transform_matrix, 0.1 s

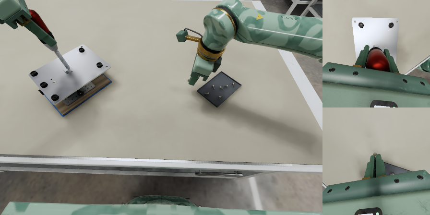R 543 -97 57, 4 16 -99, 96 -26 0, 3. L 569 327 196, 17 -22 -96, -81 -58 -1, 36. Base. Camera 198 1 454, 51 1 -86, 3 -100 0
right matrix: 0.259 0.965 0.045 0.543 0.952 -0.263 0.157 -0.097 0.163 0.002 -0.987 0.057; gripper: 0.003
left matrix: 0.560 -0.812 0.166 0.569 -0.781 -0.584 -0.221 0.327 0.276 -0.006 -0.961 0.196; gripper: 0.036
base: 0.000 0.000 0.000

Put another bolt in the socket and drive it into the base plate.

right matrix: 0.244 0.966 0.085 0.541 0.913 -0.259 0.315 -0.058 0.326 0.000 -0.945 0.071; gripper: 0.000
left matrix: 0.562 -0.811 0.162 0.570 -0.781 -0.585 -0.221 0.327 0.274 -0.002 -0.962 0.192; gripper: 0.000
